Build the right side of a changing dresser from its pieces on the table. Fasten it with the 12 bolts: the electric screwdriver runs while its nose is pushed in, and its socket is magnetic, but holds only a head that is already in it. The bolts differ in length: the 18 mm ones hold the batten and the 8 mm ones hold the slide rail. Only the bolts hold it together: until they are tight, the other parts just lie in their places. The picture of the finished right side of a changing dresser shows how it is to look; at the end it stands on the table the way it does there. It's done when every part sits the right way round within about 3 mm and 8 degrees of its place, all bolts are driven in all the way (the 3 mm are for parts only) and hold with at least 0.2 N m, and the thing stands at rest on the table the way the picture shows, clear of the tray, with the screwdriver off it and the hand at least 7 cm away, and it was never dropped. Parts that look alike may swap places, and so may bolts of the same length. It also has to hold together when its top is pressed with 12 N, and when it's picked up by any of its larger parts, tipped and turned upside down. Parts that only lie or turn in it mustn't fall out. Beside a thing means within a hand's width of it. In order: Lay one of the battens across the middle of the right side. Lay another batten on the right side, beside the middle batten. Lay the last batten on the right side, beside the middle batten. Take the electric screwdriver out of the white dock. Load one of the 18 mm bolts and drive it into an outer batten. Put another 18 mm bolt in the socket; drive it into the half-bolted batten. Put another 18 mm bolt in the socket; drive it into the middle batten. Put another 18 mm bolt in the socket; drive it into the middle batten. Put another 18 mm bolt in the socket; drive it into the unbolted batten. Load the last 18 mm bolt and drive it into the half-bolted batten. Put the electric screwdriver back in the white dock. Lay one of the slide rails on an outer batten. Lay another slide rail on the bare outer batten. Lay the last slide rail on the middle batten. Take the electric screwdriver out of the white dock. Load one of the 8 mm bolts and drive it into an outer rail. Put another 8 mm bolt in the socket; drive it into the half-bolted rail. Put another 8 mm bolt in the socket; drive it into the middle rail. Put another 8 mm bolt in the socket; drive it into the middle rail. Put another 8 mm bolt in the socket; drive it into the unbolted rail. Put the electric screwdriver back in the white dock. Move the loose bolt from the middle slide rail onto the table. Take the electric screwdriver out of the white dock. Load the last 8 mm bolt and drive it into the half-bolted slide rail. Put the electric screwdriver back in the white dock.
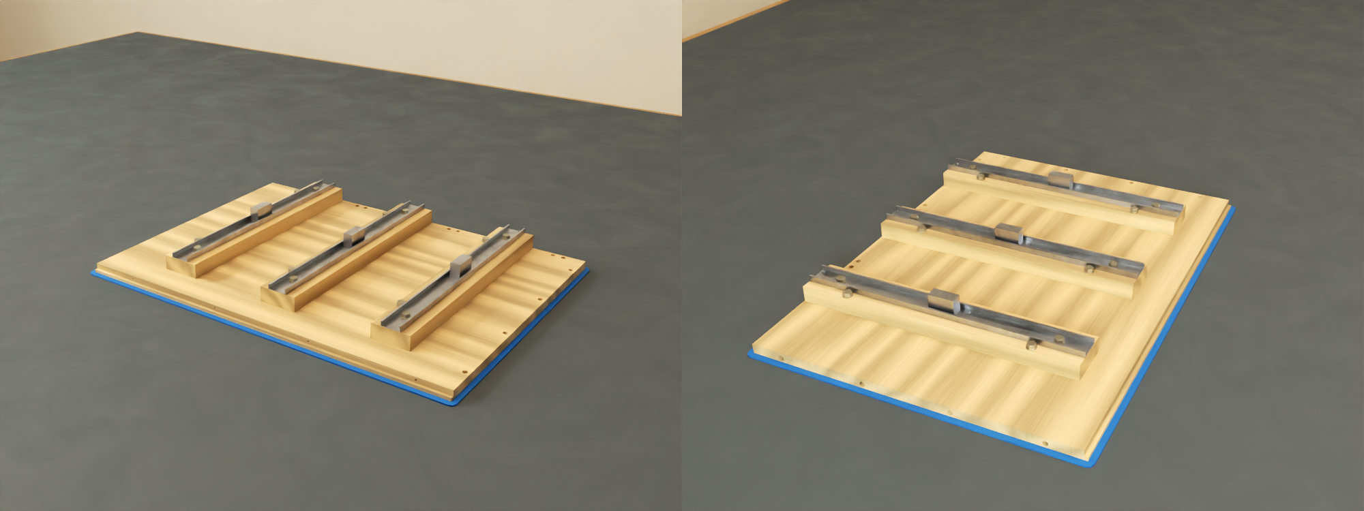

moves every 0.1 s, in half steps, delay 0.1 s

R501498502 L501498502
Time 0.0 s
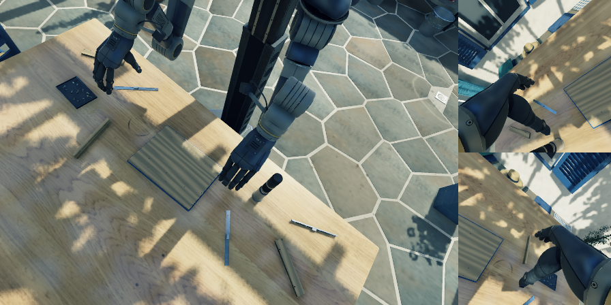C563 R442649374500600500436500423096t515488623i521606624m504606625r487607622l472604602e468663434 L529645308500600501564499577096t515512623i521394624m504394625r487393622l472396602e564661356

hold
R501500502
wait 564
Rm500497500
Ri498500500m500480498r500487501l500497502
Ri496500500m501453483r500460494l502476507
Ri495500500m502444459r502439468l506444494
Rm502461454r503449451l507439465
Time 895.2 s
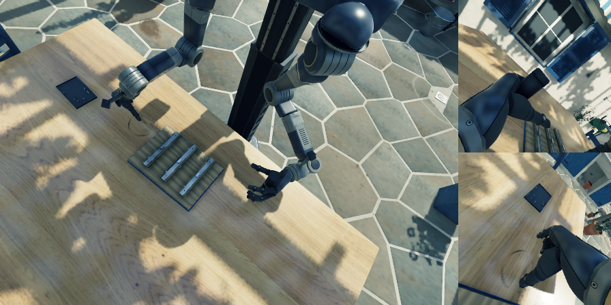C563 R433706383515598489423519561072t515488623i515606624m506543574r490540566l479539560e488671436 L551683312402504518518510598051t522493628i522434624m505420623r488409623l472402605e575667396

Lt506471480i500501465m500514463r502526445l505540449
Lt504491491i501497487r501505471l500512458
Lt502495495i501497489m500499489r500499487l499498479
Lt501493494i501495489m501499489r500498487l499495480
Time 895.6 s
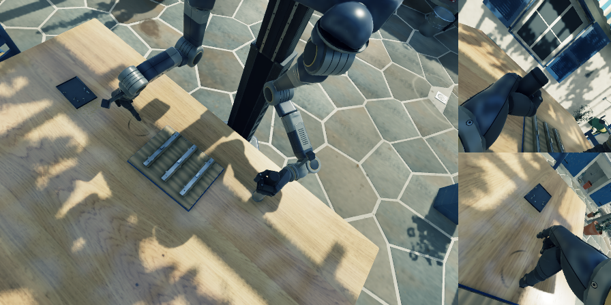C563 R432706383515598489423519561072t515488623i515606624m506543574r490540566l479539560e488671437 L550683312402504518518510598000t534442607i520463575m505462576r490466573l478466572e575667396

L508500499499500498500t500492493i501494488m501498488r500497486
Lt499492494i501493488m501497487r500496485l499491478
Lt499492494i501492487m500496486r500494485
Lt500494496i501492486m500496485r500494483l500490478
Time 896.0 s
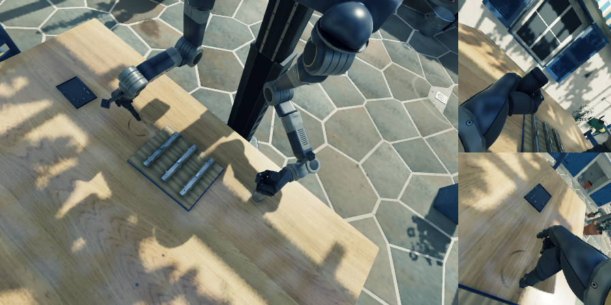C563 R432706383515598489423519561072t515488623i515606624m506543574r490540566l479539560e488671437 L550683312402503519519511598000t534439603i520464573m506463574r490467571l478467570e575667396

Lt500494496i501491486m500495485r500493483
Lt500493496i501492486m500494484r500492482l499490478
Li501492486r500492482l499490479
Lt499493496i501492485m500493484r500492481l500491477
Lt499492496m501493483l499490478
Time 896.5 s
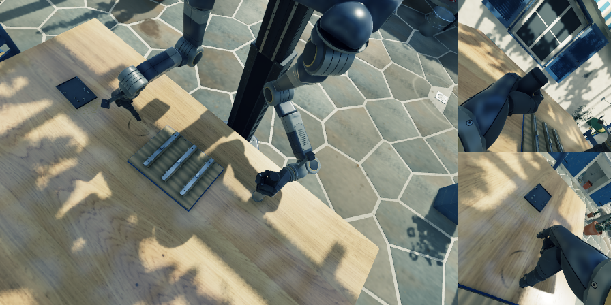C563 R432706383515598489423519561072t515488623i515606624m506543574r490540566l479539560e488671437 L550683312402503519519511598000t535437602i520464573m505464573r491467570l479468569e575667395

Lr500492481l500491477
Lt499491495r500492481l499490478
Lt499490494i501492485m500493483l499490476
Lm500493482r500492480l499490477
Lt498490494l499490476
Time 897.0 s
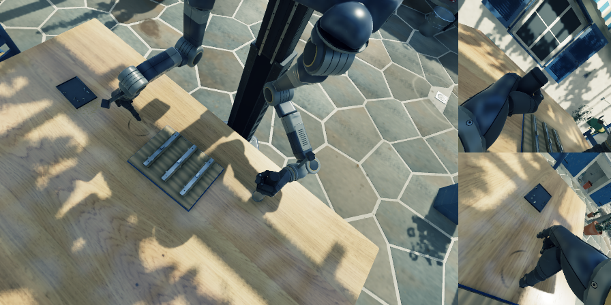C563 R432706383515598489423519561072t515488623i515606624m506543574r490540566l479539560e488671437 L550683312402502519519511598000t535437603i520464572m506465573r491468570l479469568e575667395

Lt498489493m500493482r500492480l499490476
Li501492484m500493482r500492479
hold
Lt498489492r500492479
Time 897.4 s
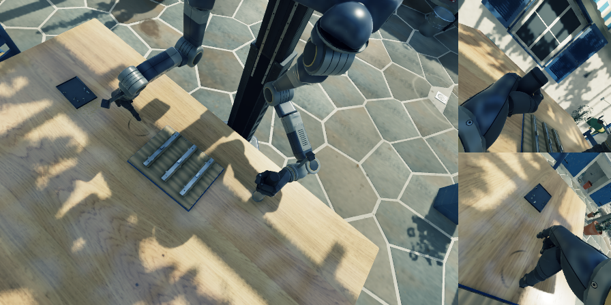C563 R432706383515598489423519561072t515488623i515606624m506543574r490540566l479539560e488671437 L550683312402502519519511598000t535437603i520464572m506465572r491469569l479469568e575667395

Lt498488492r500492479
hold
Lt498488492m500493482r500492478
Lt498488491
Lt498487491l500490477
hold
Li501492484
hold
hold
hold
Li501492483
Lt498488491
Lr500491478
Ll499490477
Lm500493482
hold
Li501492483
Lt498489492
hold
hold
Lt497489493
hold
hold
Lt498489493
hold
hold
hold
hold
Ll499490477
Lt498489493
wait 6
Li501493482
hold
hold
Ll498490477
hold
hold
Ll499490477
hold
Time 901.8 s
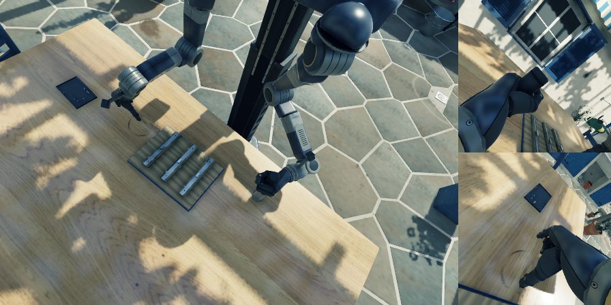C563 R432706383515598489423519561072t515488623i515606624m506543574r490540566l479539560e488671437 L549683312402502519519511597000t535436602i520465571m505466572r491469568l479470568e575667395

hold
hold
hold
hold
hold
hold
hold
hold
Li502492483
Lt498489493
hold
Lr500491478l499490477
hold
hold
Li501492483
hold
hold
hold
hold
hold
hold
hold
hold
hold
Lt498489492
hold
hold
hold
hold
hold
hold
hold
Lt499490493
hold
Lt499490494
Lt498490494
hold
hold
Lr499491478
hold
hold
hold
Lr500491478
Lt498490494
Li501492483
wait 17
Lt498489493
hold
hold
hold
hold
hold
Lr500491478
hold
hold
hold
hold
hold
hold
hold
hold
hold
hold
Lt498489492
hold
hold
hold
hold
hold
Lt498490494
hold
Rt500510501i500496501 L511500500
R500494500498492501500t500516501i500488502 L509496501
R495492498497484503500t500516497 L507490502
R490490495495470504500t500513491i500486495 L504476501m499492483
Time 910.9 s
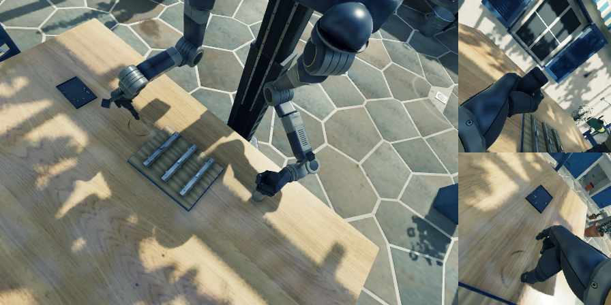C563 R432706383515598488421519559060t515497624i515600625m506543574r490540566l479539560e488671437 L549683312402502519519511598000t536436603i520465571m505466572r491470568l479470568e575667395

R483490493493458505500t501513484i500489491 L499464503
R476494492491448505500t501509486i501487483 L495448504i501492484
R475500490489444506500t501511491i501489487 L494436502
R473502491489442506500t501511497i501490492 L492428503
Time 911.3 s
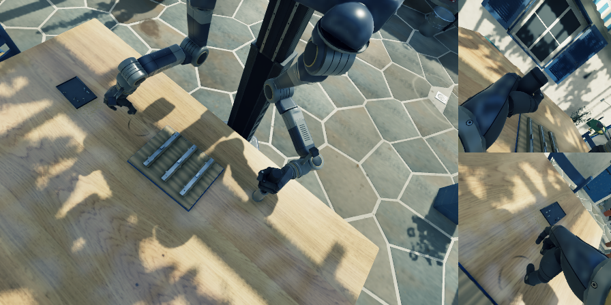C563 R428704381516598489405518526031t516515608i516580612m506543574r490540566l479539560e493671438 L549674312402503518518511598000t536436603i520465571m505466572r491470568l479470567e575666398

R473504491490442508500t501511499i501490498 L491422505m500492483
R471506489488444509500t501509500i501488500 L489426510497504499500
R473510489489444506500i502488500 L485438518491508499500
R473510489489442506500i501495500 L479464535483518500500
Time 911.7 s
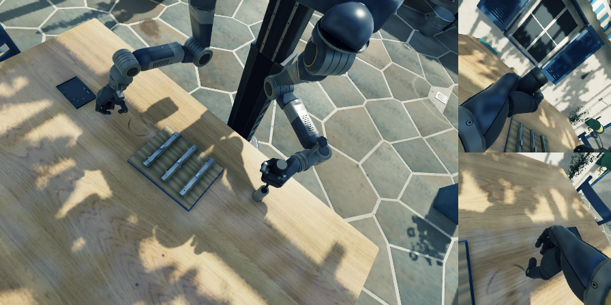C563 R421705378516598488403514481012t517528607i517566608m506543574r490540566l479539560e497671439 L546658314402504520520512597000t536436603i520465571m505466571r491470568l479470567e575665401

R473510489488442507500t501505499i501495499 L472492551476528498500
R471510489488442507500t500503499i500499499 L467518561468536499500
R473510491489442506500t500500498i501492497m500500499r500500499l500500499 L463536569463540498500
R478508491491448505500t501508495i503486493m500500497r500500497l500500497 L462544571461540497500
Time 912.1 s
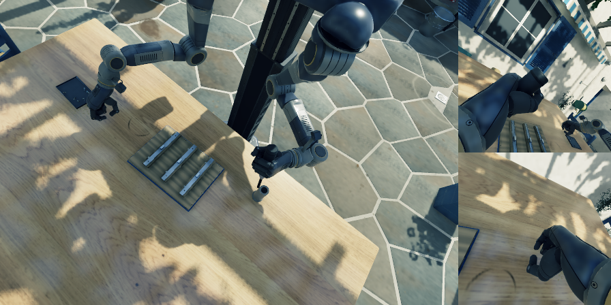C563 R415708375517598488420507440004t518533606i518561607m506543574r490540566l479539560e491671439 L540659326409510540541531586000t536436603i520465571m505466571r491470568l479470567e577664401

R480506492491454505500t502516491i504481489m500500497l501500497e451490511 L464548570463540497500t499490494
R485504495493466505500t502515493i502487493m500500497r500500497 L464550570464540496500
R491502499495480504500t499497504i498510506m500500503r500500502l500500502 L464552570465540498500m501492483
R497500499496490501500i498509505m500500502r500500502l500500502 L464552570463540498500
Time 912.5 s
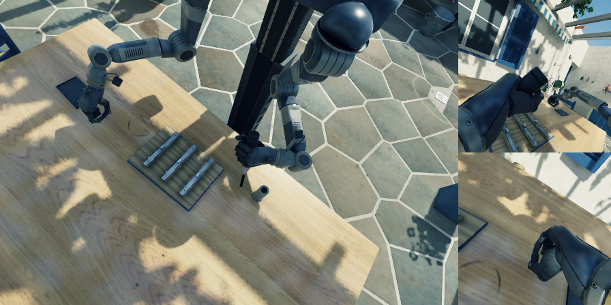C563 R411710373518598488442501419000t518539603i520550604m506543570r490540562l479539557e481669441 L531670342425526561564550558000t536436603i520465571m505466571r491470568l479470567e581665401

Rm500500502 L465552568463538498500
Rm500500501r500500502l500500501 L465552568464538496500t498490493m500492483
L464554570464538496500
L464556572463536498500
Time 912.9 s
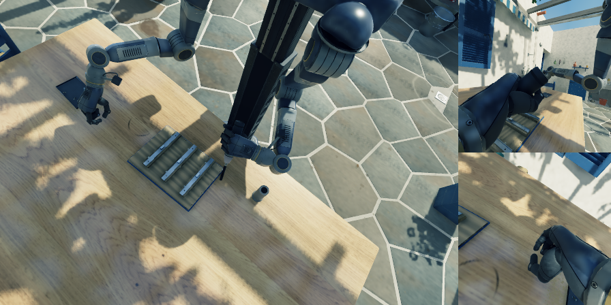C563 R410710373518598488444500417001t517535606i518559608m506543574r490540566l479539559e480669441 L523683358445544571577560522000t536436603i520465571m506466571r491470568l479470567e585665399

L463554573463536498500
L463554575463538497500l499489477
L463554575461540497500
L463550573459540498500
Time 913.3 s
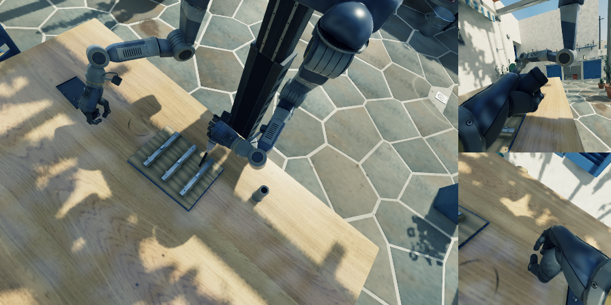C563 R410710373518598488444500417001t517535606i518559608m506543574r490540566l479539559e480669441 L515697375467564570578560482000t536436603i520465571m506466571r491470567l479470567e590666395

L462546571460540500500
L464540570463536498500m500492484
L469532562468530499500r500490480
L478518544477520500500
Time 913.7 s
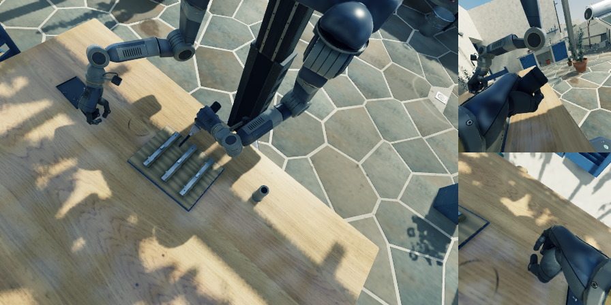C563 R410710373518598488444500417001t517535606i518559608m506543574r490540566l479539559e480669441 L508708391488582557567549444000t536436603i520465571m506466571r491470567l479470567e592669387

L487508528487510500500
L494500513494504502500
R503498501
L502496499r499490480
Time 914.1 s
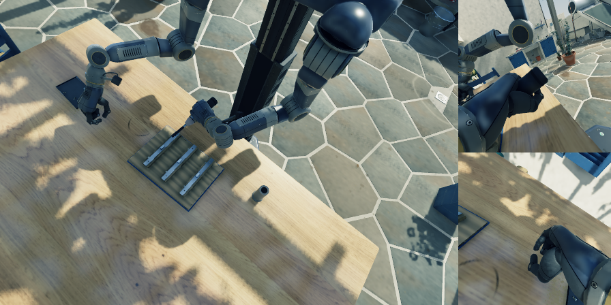C563 R410710373518598488444500417001t517535606i518559608m506543574r490540566l479539559e480669441 L505711396492586551561544434000t536436603i520465571m506466571r491470567l479470567e592670382

hold
hold
Lt497490494 B500496500
B500486500
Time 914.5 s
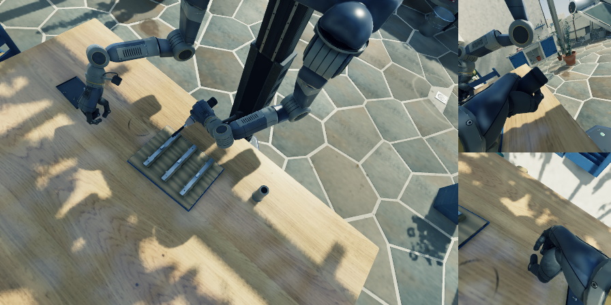C563 R410710373518598488444500417001t517535606i518559608m506543574r490540566l479539559e480669441 L505710396492586551562544435000t536436603i520465571m506466571r491470567l479470567e592670382

B499473500
R496500506500500500500 L496498506496500499500 B499461500
Lt498490494 B499452499
Lr499490481 B499447499
